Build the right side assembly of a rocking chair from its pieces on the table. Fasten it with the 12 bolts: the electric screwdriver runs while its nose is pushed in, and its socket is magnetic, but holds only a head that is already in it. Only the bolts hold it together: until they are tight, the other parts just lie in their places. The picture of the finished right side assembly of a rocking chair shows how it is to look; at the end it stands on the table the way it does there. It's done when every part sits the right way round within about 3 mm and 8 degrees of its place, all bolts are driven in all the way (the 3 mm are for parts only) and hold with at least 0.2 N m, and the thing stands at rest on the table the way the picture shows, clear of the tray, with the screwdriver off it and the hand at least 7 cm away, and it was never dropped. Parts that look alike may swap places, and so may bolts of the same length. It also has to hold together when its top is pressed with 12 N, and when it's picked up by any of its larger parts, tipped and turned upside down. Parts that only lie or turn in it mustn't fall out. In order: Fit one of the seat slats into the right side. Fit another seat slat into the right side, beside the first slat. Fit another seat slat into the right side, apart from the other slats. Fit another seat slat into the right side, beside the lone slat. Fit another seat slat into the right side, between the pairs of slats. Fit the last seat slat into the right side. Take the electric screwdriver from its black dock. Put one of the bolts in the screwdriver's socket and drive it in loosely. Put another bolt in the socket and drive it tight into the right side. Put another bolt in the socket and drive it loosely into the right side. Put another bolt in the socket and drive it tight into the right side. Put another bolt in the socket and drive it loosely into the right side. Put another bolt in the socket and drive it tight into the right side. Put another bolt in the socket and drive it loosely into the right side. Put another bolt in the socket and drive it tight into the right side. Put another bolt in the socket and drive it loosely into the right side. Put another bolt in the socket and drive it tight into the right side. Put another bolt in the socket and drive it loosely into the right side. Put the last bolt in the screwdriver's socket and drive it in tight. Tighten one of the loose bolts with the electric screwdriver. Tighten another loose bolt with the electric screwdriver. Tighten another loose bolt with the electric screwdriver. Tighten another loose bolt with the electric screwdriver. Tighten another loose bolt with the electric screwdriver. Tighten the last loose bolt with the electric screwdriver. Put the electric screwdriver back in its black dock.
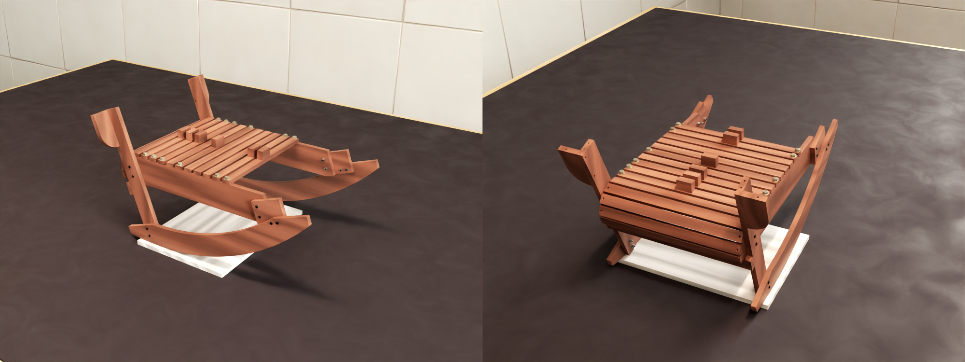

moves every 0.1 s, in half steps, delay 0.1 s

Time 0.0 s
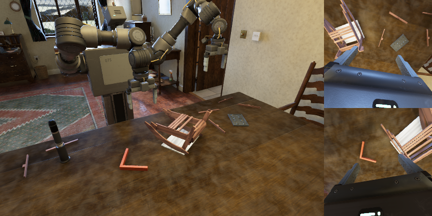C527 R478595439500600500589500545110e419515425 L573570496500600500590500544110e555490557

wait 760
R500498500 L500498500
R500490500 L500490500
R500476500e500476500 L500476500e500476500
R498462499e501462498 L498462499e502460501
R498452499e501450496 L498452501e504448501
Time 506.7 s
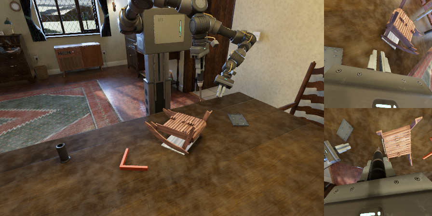C527 R549566475510599503441509420031e485479476 L588616506461568438408469524010e655548595

R495550474 L559546510553444517500
R498556485 L558546508551442512500
R500556494 L560546508549440510500
R500546500 L559544510546438507500e487494449
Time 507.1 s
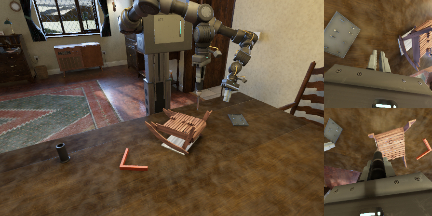C527 R549577467501600500440500420031e491486477 L603627509473586456416457468010e654546588

R499534502 L561542511545436504500
R499522502 L561542511542434499500
R498518501 L561542511541434495500
L557542512538432492500
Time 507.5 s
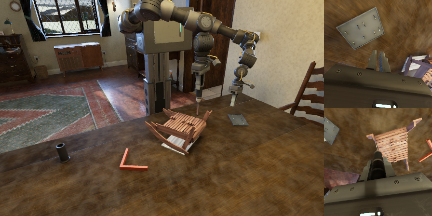C527 R549586467501600500441500420031e492491475 L616636511485596476442472423010e651545578

L551542510534434489500
L543546508528446489500
R499498502 L531548507517464490500
L519554505508482494500
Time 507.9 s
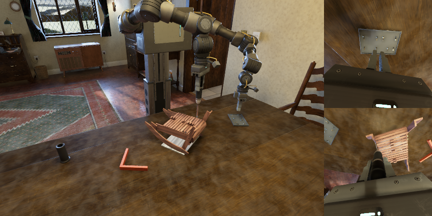C527 R549587467501600500441500420031e492492475 L627645513497600496481496402010e645549567

L510556503
L504546501
L502530501500500500500
L501514498
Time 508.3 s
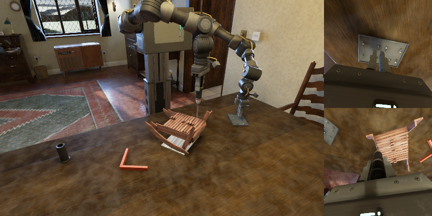C527 R549587467501600500441500420031e492492475 L630655513500600500489500401010e641555564

hold
hold
hold
hold
hold
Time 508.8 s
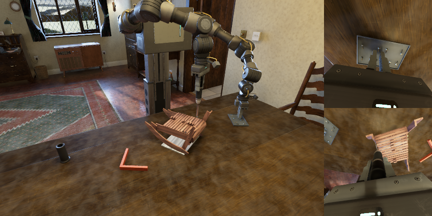C527 R549587467501600500441500420031e492492475 L630658513500600500489500401010e640556564

hold
hold
hold
hold
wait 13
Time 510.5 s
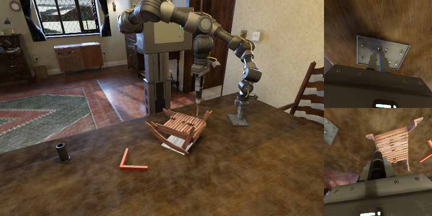C527 R549587467501600500441500420031e492492475 L630658513500600500489500401010e640556564

hold
hold
hold
hold
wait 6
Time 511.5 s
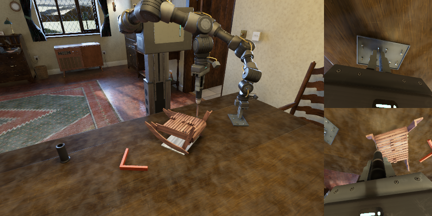C527 R549587467501600500441500420031e492492475 L630658513500600500489500401010e640556564

hold
hold
hold
hold
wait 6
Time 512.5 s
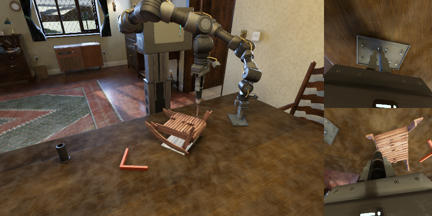C527 R549587467501600500441500420031e492492475 L630658513500600500489500401010e640556564

hold
hold
hold
hold
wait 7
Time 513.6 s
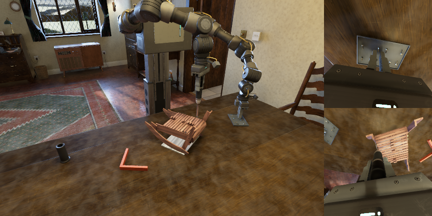C527 R549587467501600500441500420031e492492475 L630658513500600500489500401010e640556564

hold
hold
hold
hold
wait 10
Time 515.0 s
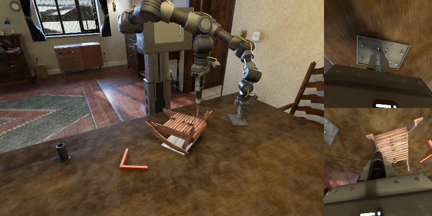C527 R549587467501600500441500420031e492492475 L630658513500600500489500401010e640556564

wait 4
R499500502
hold
R499502502
hold
R500500500
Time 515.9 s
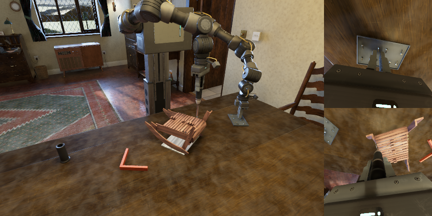C527 R549587467501600500441500420031e492493475 L630658513500600500489500401010e640556564

hold
R500500500
hold
hold
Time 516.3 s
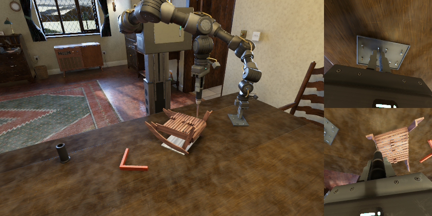C527 R549588467501600500441500420031e492493475 L630658513500600500489500401010e640556564

R498500501
hold
R500500500
R500500500
hold
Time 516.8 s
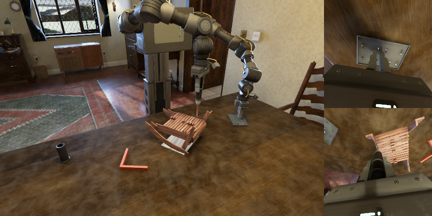C527 R549588467501600500441500420031e492493475 L630658513500600500489500401010e640556564

hold
hold
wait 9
R499500502
R497500503
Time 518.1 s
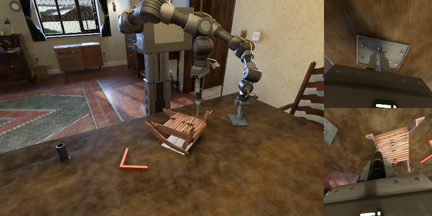C527 R549589467501600500441500420031e492494475 L630658513500600500489500401010e640556564

R497500503
R498500499
R500500500
hold
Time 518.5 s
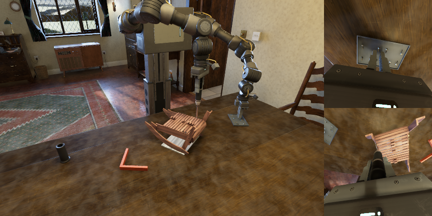C527 R548589467501600500441500420031e492494475 L630658513500600500489500401010e640556564

hold
R500500500
hold
R499500502
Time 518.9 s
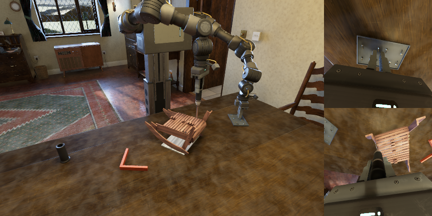C527 R548590467501600500441500420031e492494475 L630658513500600500489500401010e640556564

R499500502e505494504
hold
R500500500
hold
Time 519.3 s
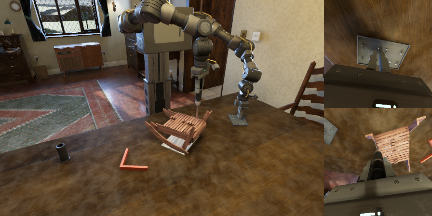C527 R548590467501600500440500420031e493494475 L630658513500600500489500401010e640555564

R498502499
hold
hold
hold
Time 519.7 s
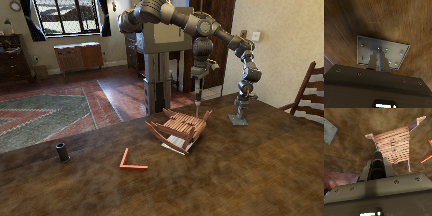C527 R548590467501600500441500420031e492494475 L630658513500600500489500401010e640556564

hold
hold
hold
hold
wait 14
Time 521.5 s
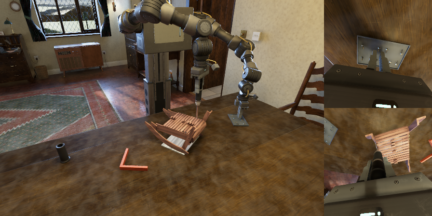C527 R548590467501600500441500420031e492494475 L630658513500600500489500401010e640556564

hold
hold
hold
hold
hold
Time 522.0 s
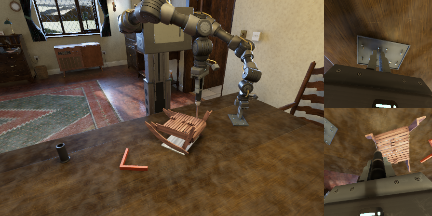C527 R548590467501600500441500420031e492494475 L630658513500600500489500401010e640556564

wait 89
L500504500500496500500
R500504500 L501510498500494500500
R500506500 L501512498
R498506499 L501508498501498498500
R498506499 L500508500
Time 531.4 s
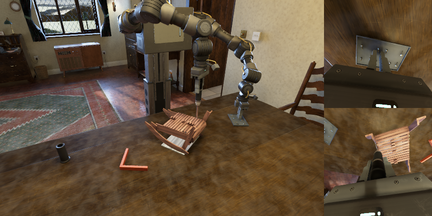C527 R548590467501600500441500420031e492494475 L630659513500600500492500400010e639556563

R498506499 L500508500
R500508500 L500506500
L501504498
L499504498
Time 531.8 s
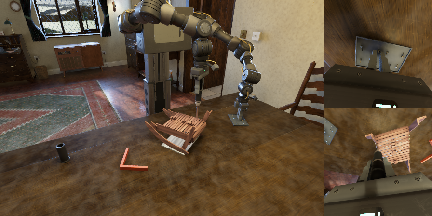C527 R548591467501600500440500420031e492494475 L630660513501600500492500400010e638557563

L498504499
hold
L500502500
L500502500500500500491
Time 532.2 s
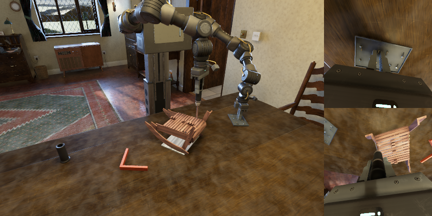C527 R548591467501600500441500420031e493494475 L630661513501600500492500400010e638558563

R500506500
hold
hold
hold
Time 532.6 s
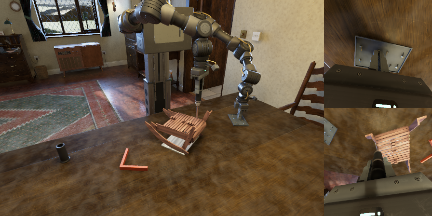C527 R548591467501600500441500420031e493494475 L630661513501600500492500400002e638558563

R500506500
hold
hold
R500506500
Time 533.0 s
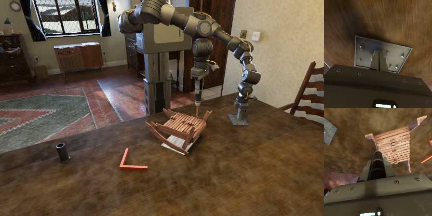C527 R548591467501600500441500420031e493494475 L630661513501600500492500400001e638558563

L502498501
L502494501
L501488498
R500506500 L499484498
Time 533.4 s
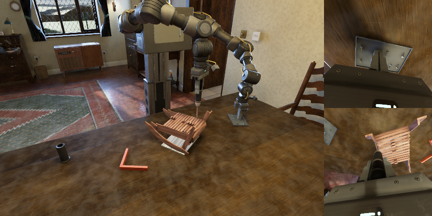C527 R548591467501600500440500420031e493495475 L630661513501600500492500400002e638557563

L499486498
L500494500
hold
hold
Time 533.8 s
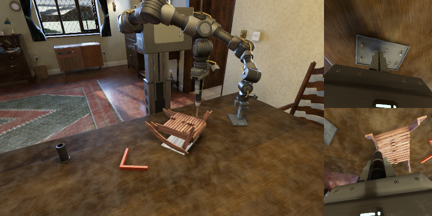C527 R548591467501600500441500420031e493495475 L630658513501600500492500400002e639556563

hold
hold
R500506500
hold
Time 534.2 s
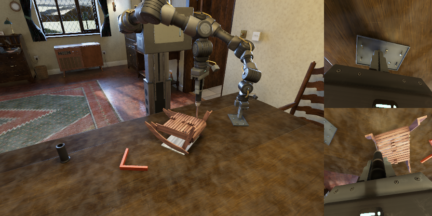C527 R548591467501600500441500420031e493495475 L630658513501600500492500400002e639556563

L500500500
R500506500
hold
hold
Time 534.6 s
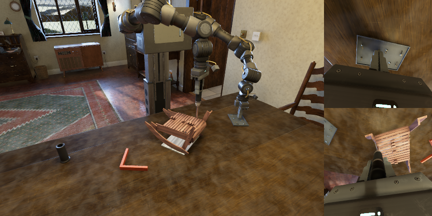C527 R548591467501600500441500420031e493495475 L630658513501600500492500400002e639556563

R500506500
hold
hold
hold
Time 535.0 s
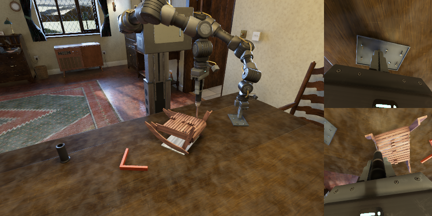C527 R548592467501600500441500420031e493495475 L630658513501600500492500400002e639556563

hold
hold
R500506500
hold
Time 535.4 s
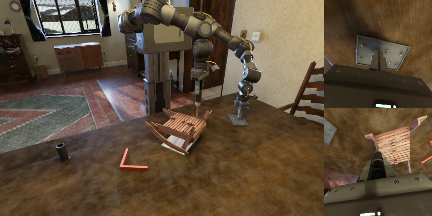C527 R548592467500600500441500419031e493495475 L630658513501600500492500400002e639556563

R500506500
hold
R500508500
hold
hold
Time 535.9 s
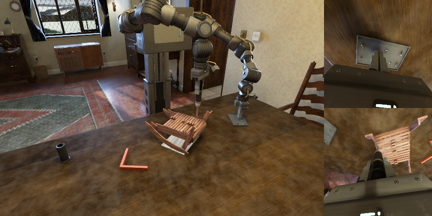C527 R548592467500600500441500420031e493495475 L630658513501600500492500400002e639556563

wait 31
L500498500
R498502499 L496488499499502502500
R496496499 L493474496498506501500
R483498495503500488500 L477464492490522506500
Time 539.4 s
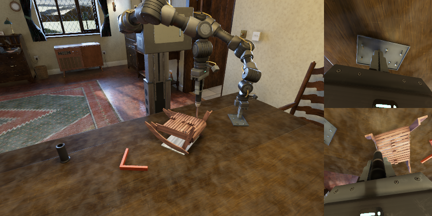C527 R548592467501600500441500420031e493495475 L630657513500600500492500400002e640556564

R465502490508500477500 L460460487481542509500
R454504487511500468500 L446456485473558509500
R452508486511500468500 L436450482467568507500
R454510487511500468500 L435448482463570506500e530476542
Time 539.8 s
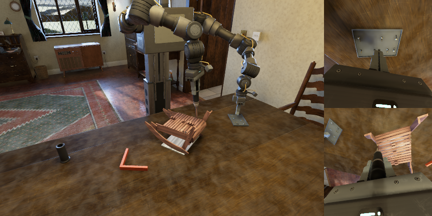C527 R543592466515599504442512420031e477496468 L623649511494599489467488407002e645552569

R457512490511500470500 L435450482462570504500
R459514491510500472500 L435450482459568499500
R461516491509500474500 L435448480457566496500
R472512494507500481500 L435446480455564491500
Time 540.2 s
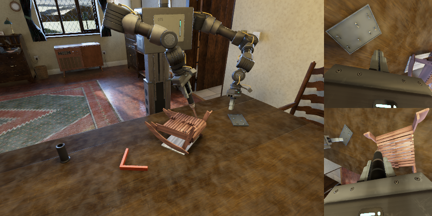C527 R534594463538592510446531421031e451504462 L609639507482593469428466440002e650548577

R488504499 L433446479453562489500
R499496502 L433448481450560486500
R502492501 L436448484449558483500
R500486500 L438446485448554479500
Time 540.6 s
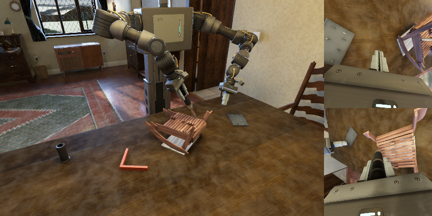C527 R530595462546588513449538423031e443508462 L595628503471582451408461489002e652547583

R494478498 L435444486446552477500
R487468496 L433444485443548474500e498514516
R480458497 L433444487442546471500
R480438498499500502500 L439446489444540470500
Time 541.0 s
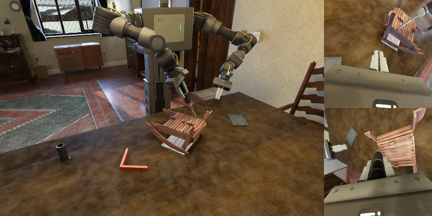C527 R529592462545588513449538423031e441505462 L582616500462566435408482536002e652550587

R484418504499500504500e485438510 L446450491448534471500
R507414527498500506500 L458460494458526478500
R532426555498500506500 L469474498469518483500
R554442573498498508500 L484488498484508491500
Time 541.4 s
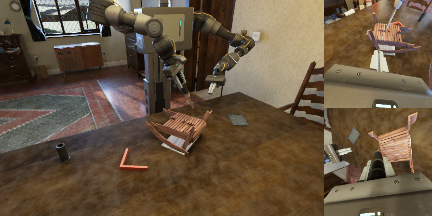C527 R527577463543589512448536422031e439494464 L571606498455548425420516558002e650554588

R563446578498498506500 L494496498
R567452579498500506500
R563458578498500506500e581456521
R558460574498500506500
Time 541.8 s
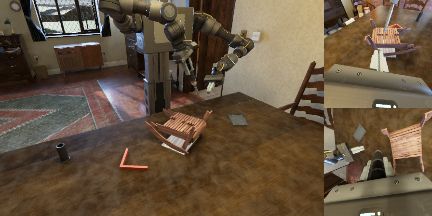C527 R539566478538592511447532422031e452485466 L569605497454545423423524559002e649556589

R551466568499500504500
R540482551499500502500
R531502531
R519516514500500500500
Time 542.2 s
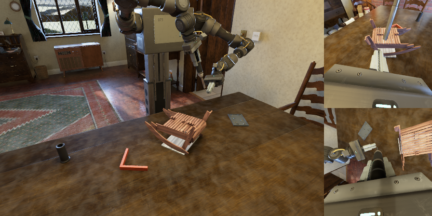C527 R550560492535593510446529421031e467479470 L569604498454545423423523559002e650556589

R510520507
R505514504
hold
R499498502500500500500
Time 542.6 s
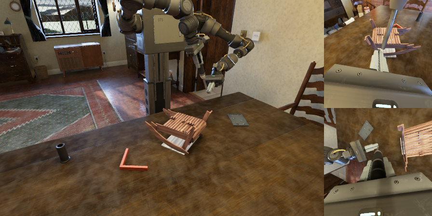C527 R553564494535593510446529421031e472481471 L569605497454545423423523559002e650556589

hold
hold
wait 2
R500498500
hold
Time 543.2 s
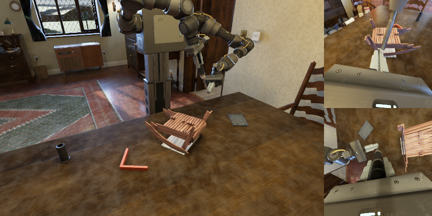C527 R553564494535593510445529421031e472481471 L569605497454545423423523559002e650556589

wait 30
L499500502498500499500
L497498503496502499500
L495498505494502500500
L494500507
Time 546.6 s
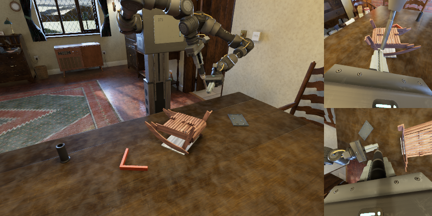C527 R553564494535593510445529421031e472481471 L569605498454544423423524559002e650557589

L495502505
L495498503
L496496501
hold
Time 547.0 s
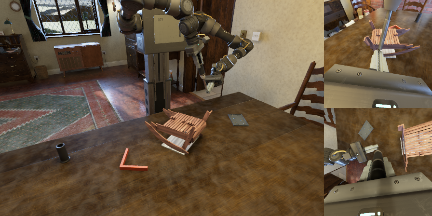C527 R553564494535593510445529421031e472481471 L568605498454542422423525559002e649558590

L498496499
hold
L498496499502506501500
L498496499506520502500
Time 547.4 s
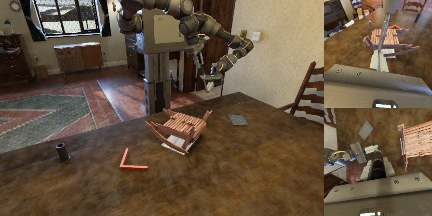C527 R553564494535593510445529421031e472481471 L567604498454542422423525559002e649558590

L498496499512532503500
L498498499513538504500
L498498501515538504500
L498498501515538504500
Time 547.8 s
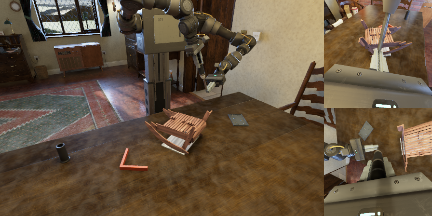C527 R553564494535593510445529421031e472481471 L567604498442546433433521572002e652551585

L498498501515538504500
L498498499513538504500
L498498499513538504500
L498498499513538504500e481470434
